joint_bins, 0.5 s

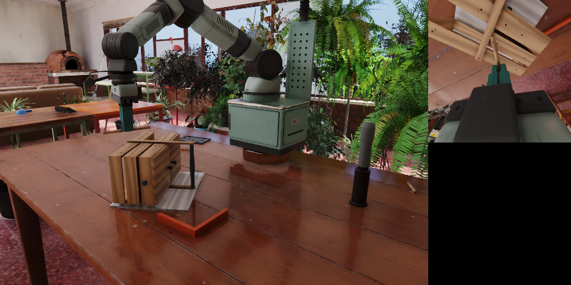R joints 27 55 38 76 -35 62 -147, 582 -94 974, 0 -1 -100, 29 96 -1, 6. Camera 1039 683 1165, -70 -66 -27, -69 73 -1

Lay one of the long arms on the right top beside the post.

120 135 126 142 118 109 128 0
